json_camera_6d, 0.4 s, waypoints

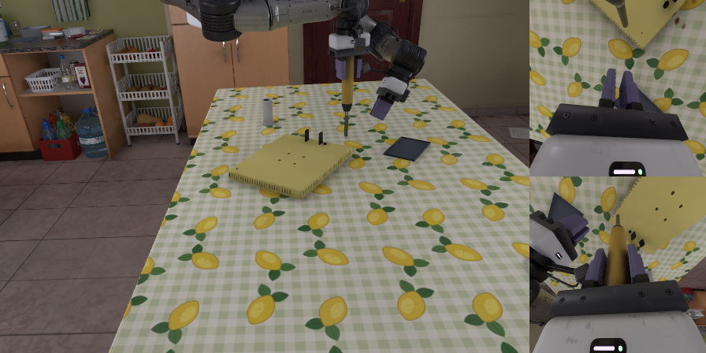R 226 -280 1154, 6 89 46, -96 17 -20, 31. L 323 -178 1216, -42 88 23, 8 -22 97, 11. Base. Camera 571, -6 -88 -47
{"right": {"position": [0.226, -0.280, 1.154], "rotation": [0.259, 0.430, -0.865, -0.964, 0.170, -0.204], "gripper": 0.031}, "left": {"position": [0.323, -0.178, 1.216], "rotation": [-0.904, -0.427, -0.024, 0.078, -0.219, 0.973], "gripper": 0.011}, "base": [0.000, 0.000, 0.000]}

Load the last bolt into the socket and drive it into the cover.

{"right": {"position": [0.227, -0.262, 1.198], "rotation": [0.259, 0.432, -0.864, -0.964, 0.169, -0.205], "gripper": 0.000}, "left": {"position": [0.362, -0.230, 1.273], "rotation": [-0.868, -0.246, 0.430, 0.494, -0.355, 0.794], "gripper": 0.011}, "base": [-0.001, 0.000, 0.000]}
